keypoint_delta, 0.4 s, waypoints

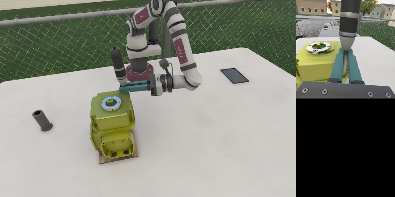R -102 355 473, -100 9 -1, -1 4 100, 10. Camera 561, -2 65 76, 100 4 0

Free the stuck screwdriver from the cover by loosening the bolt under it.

R493500533518499440506498419
